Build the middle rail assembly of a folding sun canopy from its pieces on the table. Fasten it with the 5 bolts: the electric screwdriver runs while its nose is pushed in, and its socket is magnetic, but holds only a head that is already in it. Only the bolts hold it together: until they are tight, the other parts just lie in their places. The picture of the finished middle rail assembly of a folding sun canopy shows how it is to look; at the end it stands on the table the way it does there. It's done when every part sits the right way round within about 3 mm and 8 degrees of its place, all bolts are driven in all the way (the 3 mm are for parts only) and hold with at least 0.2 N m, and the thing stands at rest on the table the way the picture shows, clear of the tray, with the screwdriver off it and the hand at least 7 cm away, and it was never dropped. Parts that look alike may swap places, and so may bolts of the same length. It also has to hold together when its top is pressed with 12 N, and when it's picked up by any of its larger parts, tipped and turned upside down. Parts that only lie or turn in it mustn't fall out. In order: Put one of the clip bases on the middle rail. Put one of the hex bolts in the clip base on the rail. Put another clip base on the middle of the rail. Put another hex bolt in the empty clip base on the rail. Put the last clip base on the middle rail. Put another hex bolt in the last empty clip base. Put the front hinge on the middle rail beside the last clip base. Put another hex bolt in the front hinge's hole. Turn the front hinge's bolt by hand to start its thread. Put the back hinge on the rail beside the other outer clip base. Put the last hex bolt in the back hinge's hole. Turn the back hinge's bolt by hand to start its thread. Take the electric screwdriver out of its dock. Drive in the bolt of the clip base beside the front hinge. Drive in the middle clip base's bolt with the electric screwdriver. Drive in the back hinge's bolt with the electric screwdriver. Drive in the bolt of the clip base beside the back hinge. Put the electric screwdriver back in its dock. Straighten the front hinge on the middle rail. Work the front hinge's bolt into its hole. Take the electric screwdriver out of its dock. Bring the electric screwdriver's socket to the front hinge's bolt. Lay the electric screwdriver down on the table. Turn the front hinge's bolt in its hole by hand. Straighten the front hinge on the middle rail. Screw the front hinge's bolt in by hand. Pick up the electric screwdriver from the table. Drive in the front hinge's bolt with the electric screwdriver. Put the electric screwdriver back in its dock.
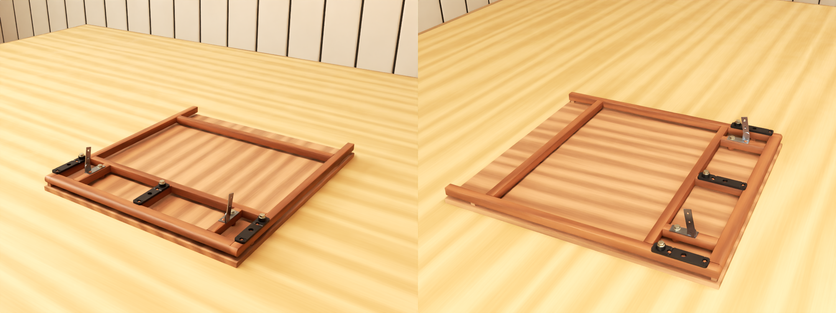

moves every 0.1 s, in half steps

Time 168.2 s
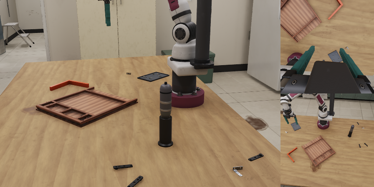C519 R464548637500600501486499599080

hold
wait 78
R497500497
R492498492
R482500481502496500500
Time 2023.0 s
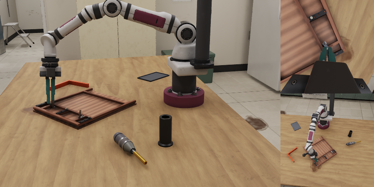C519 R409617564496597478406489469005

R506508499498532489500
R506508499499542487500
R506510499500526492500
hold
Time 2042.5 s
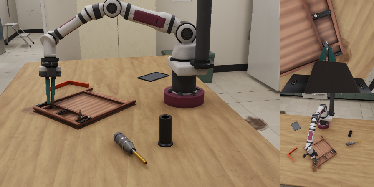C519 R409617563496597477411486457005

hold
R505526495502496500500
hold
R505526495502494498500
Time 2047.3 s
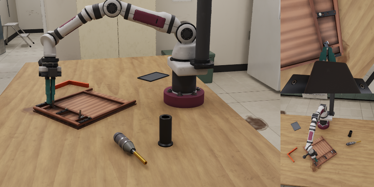C519 R409617563496597478417484446005

R504518499
R506510501500502498500
R506508501501518494500
R506508501500530490500
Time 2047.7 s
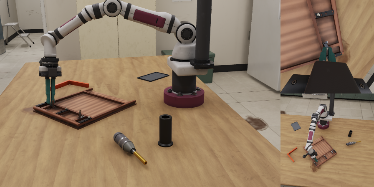C519 R409617563496597478413485453005

R506508499500524492500
hold
hold
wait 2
R506508501500500498490
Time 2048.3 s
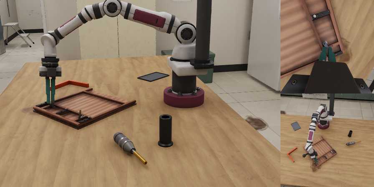C519 R409617563495597477409486460005

hold
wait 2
R506510499
R504512499
R505516497
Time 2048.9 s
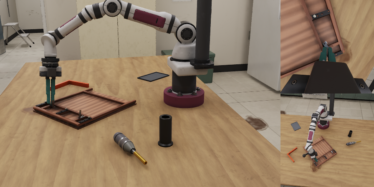C519 R409617563495597477409486460005

R505520497
R505524497
R505526495
R503528495
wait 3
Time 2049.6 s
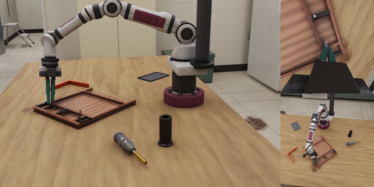C519 R409617563496597477409487460005

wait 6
R503528495500498498500
hold
hold
R503528495502496500500
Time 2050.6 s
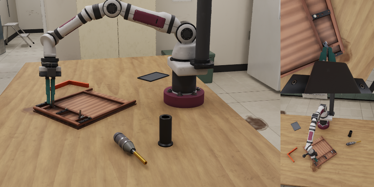C519 R409617563496597477410487459005

hold
hold
R503528495500498498500
R503528495500496500500
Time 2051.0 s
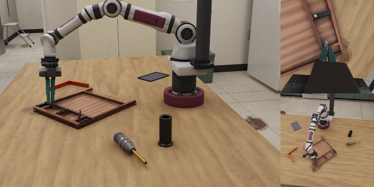C519 R409617563496597478410487458005

hold
hold
R505528495502496498500
hold
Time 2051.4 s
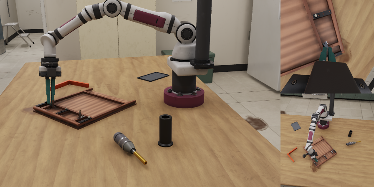C519 R409617563496597477411486456005

hold
R503528495500496500500
hold
hold
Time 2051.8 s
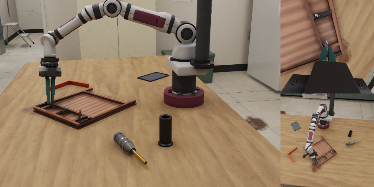C519 R409617563496597477412486455005

R503528497502496498500
hold
R503526497502496500500
hold
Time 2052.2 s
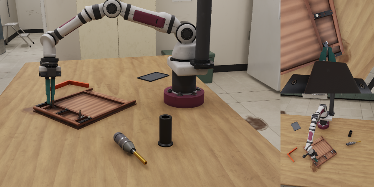C519 R409617563496597477413486454005

R503526497502496500500
hold
R505526495502496500500
hold
